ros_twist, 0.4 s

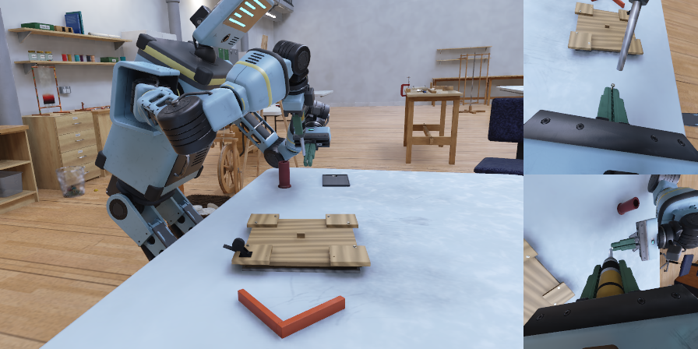R 469 -152 250, -2 54 -84, 1 84 54, 30. L 472 -58 128, 0 -76 -65, -100 1 -2, 2. Base. Camera 694 -1209 385, -30 92 -24, 95 30 -4

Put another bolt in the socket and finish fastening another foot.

right_twist: {linear: {x: 0.000, y: 0.000, z: 0.000}, angular: {x: 0.00, y: 0.00, z: 0.00}}
right_gripper: {position: 0.000}
left_twist: {linear: {x: 0.001, y: -0.003, z: 0.004}, angular: {x: -0.01, y: 0.03, z: 0.01}}
left_gripper: {position: 0.000}
cmd_vel: {linear: {x: 0.000, y: 0.000}, angular: {z: 0.000}}
